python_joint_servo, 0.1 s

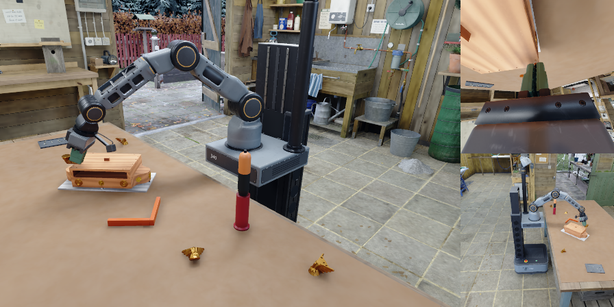R joints 18 47 77 -17 36 -142, 640 -219 122, 28 -28 -92, 69 73 -1, 4. Torso joints 458. Base. Camera 922 816 549, -64 -66 -39, -73 69 3
arm.servo_j([0.309, 0.814, 1.345, -0.297, 0.631, -2.480])
arm.gripper.move(0.004)
torso.move(0.458)
base.move(0.000, 0.000, 0.000)

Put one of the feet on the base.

arm.servo_j([0.311, 0.823, 1.351, -0.303, 0.613, -2.471])
arm.gripper.move(0.000)
